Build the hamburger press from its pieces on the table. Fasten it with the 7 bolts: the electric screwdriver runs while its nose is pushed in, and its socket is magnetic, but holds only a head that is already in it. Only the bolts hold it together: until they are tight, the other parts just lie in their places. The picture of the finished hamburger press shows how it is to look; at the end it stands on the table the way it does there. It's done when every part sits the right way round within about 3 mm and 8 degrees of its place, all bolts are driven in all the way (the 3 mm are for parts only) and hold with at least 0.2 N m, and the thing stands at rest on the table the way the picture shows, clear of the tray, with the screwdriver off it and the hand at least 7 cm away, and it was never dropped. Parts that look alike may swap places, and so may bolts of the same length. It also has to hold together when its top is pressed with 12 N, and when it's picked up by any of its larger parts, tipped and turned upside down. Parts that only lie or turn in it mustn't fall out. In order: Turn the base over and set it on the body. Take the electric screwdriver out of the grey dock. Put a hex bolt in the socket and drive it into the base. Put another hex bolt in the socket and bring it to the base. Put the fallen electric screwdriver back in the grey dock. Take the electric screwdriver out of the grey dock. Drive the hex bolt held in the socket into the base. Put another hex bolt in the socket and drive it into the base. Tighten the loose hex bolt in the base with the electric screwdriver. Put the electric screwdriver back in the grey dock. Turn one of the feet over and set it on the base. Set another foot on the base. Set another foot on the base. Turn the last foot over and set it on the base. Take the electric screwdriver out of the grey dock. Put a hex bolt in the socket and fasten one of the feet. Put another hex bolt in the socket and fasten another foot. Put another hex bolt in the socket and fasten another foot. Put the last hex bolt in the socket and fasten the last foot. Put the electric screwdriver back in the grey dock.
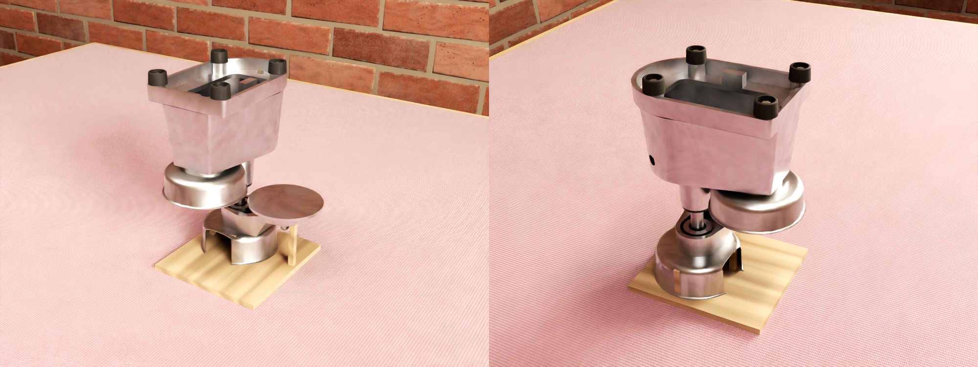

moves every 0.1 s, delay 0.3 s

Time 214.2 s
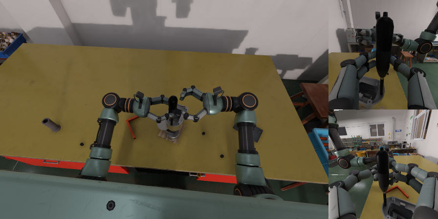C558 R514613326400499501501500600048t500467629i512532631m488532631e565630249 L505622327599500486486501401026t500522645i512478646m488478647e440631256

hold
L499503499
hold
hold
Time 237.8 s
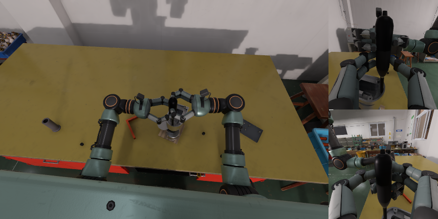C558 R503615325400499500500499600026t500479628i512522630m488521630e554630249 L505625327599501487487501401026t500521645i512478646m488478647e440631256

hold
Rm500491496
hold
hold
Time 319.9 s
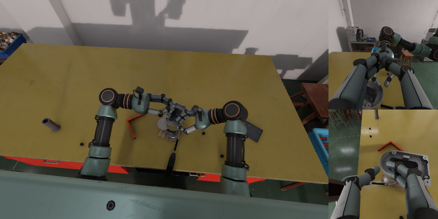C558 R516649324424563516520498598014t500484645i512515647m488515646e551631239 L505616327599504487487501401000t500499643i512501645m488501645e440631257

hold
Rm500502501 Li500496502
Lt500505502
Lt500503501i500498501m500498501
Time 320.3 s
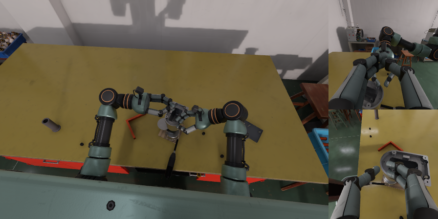C558 R516649324424563516520498598014t500484645i512515647m488515646e551631239 L505616327599504487487501401000t500499643i512501645m488501645e440631257

Lt500499500i500500499m500501500
Lt500497499i500502499m500502499
Li500502499m500502499
Lt500501500i500501500m500500499
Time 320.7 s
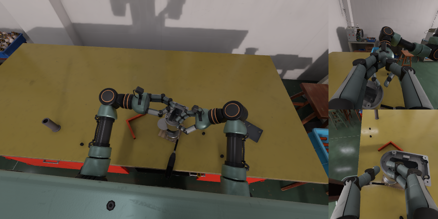C558 R516649324424563516520498598014t500484645i512515647m488515647e551631239 L505616327599504487487501401000t500501644i512499646m488499646e440631257

Lt500502501i500499501m500499500
Lt500501500i500499500
Lt500496499i500502499m500503499
Lt500497499m500502499
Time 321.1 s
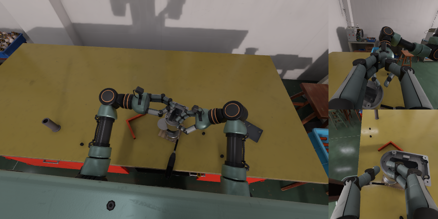C558 R516649324424563516520498598014t500484645i512515647m488515647e551631239 L505616327599504487487501401000t500500643i512500645m488500645e440631257

Lt500496498i500503499m500503499
Lt500504501i500497501m500498501
Lm500497501
Lt500501500i500499500m500499500
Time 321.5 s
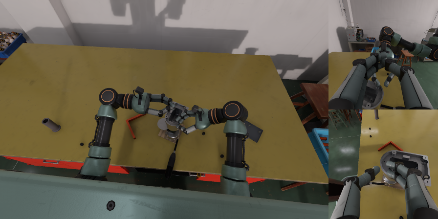C558 R516649324424563516520498598014t500484645i512515647m488515647e551631239 L505616327599504487487501401000t500500643i512500645m488500645e440631257

Lt500494497i500505498m500505498
Lt500490495i500508496m500509496
Lt500492496i500507497m500507497
Lt500499500i500501500m500501500
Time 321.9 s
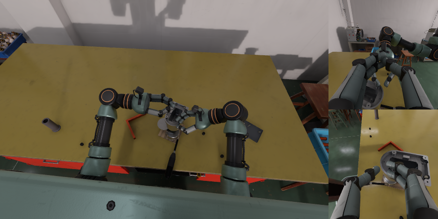C558 R516649324424563516520498598014t500484645i512515647m488515647e551631239 L505616327599504487487501401000t500501644i512499645m488498645e440631257

Rm500501501 Lt500506503i500495502m500495502
Lt500508504i500493503m500493503
Lt500507503
Lt500504501i500497501m500497501
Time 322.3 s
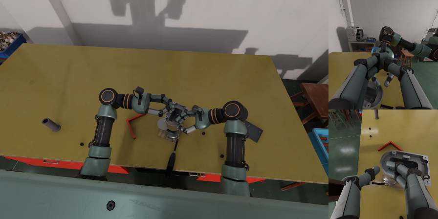C558 R516649324424563516520498598014t500484645i512515647m488515647e551631239 L505616327599504487487501401000t500497642i512503644m488503644e440631257

Lt500502501
Lt500499499i500501499m500502499
Lt500495498i500504498m500504498
Lt500496498
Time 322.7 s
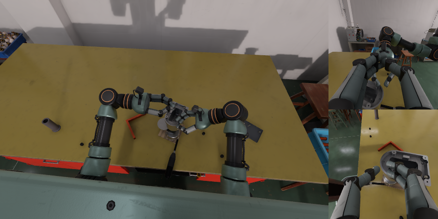C558 R516649324424563516520498598014t500484645i512515647m488515647e551631239 L505616327599504487487501401000t500500643i512500645m488500645e440631257

Rm500502500 Lt500496498
Lt500499500i500501500m500501500
hold
Lt500501500i500500501m500501500
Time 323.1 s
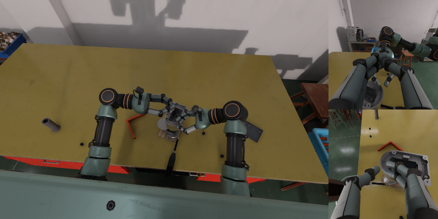C558 R516649324424563516520498598014t500484645i512515647m488515647e551631239 L505616327599504487487501401000t500498642i512501644m488501644e440631257

Lt500505502i500496502m500496502
Lt500506503i500495502m500495502
Lt500503502i500497501m500497501
Rm500501501 Lt500501500i500499500m500499500
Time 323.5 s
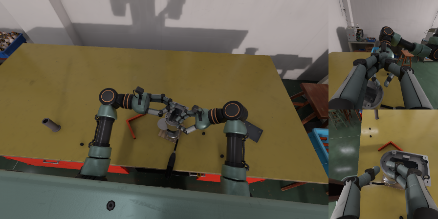C558 R516649324424563516520498598014t500484645i512515647m488515646e551631239 L505616327599504487487501401000t500499643i512501645m488501645e440631257

Lt500501500i500499500
Lt500501500i500500499
Lt500495498i500504498m500504498
Lt500493497i500506498m500505498
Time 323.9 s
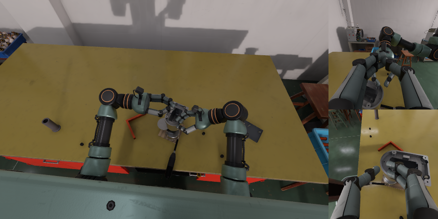C558 R516649324424563516520498598014t500484645i512515647m488515646e551631239 L505616327599504487487501401000t500501644i512499646m488499646e440631257

Lt500493496i500506497m500506497
Lt500500499i500501500m500501500
Lt500504502i500497501m500498501
Lt500499499i500501499m500501499
